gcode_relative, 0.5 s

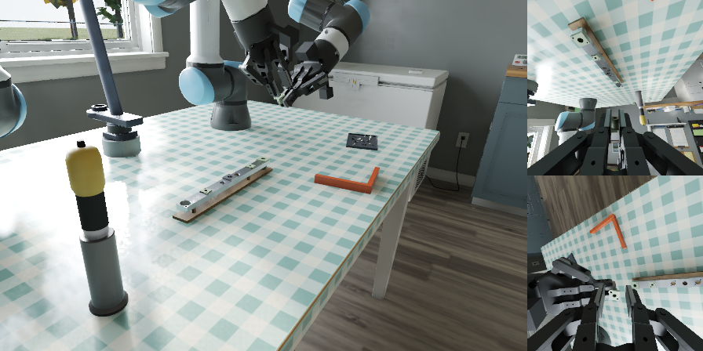R 461 65 237, 19 47 -86, -23 -83 -50, 30. L 458 119 197, -20 -76 -62, 95 -30 6, 10. Camera 843 -585 342, -49 78 -39, 84 54 3

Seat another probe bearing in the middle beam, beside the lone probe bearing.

T1 G91 G1 X-15.2 Y10.3 Z-6.6 A-1.5 B0.0 C0.5 S30.3
T2 G91 G1 X0.1 Y-0.1 Z0.0 A0.0 B0.0 C0.0 S6.2
